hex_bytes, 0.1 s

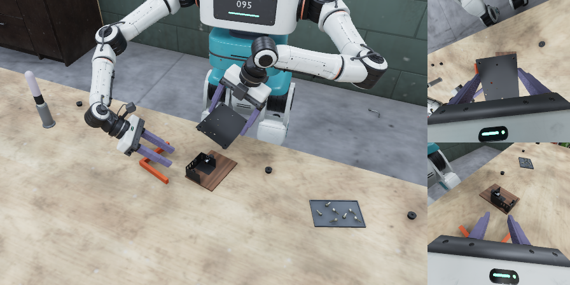R -152 857 847, 77 64 -4, -5 0 -100, 52. L 40 714 861, -33 94 11, 80 34 -49, 107. Base. Camera 918, 0 68 73, 100 1 0

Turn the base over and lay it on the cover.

7FD7F98087EF7F880C98880281084570A84D82F3DC800800800
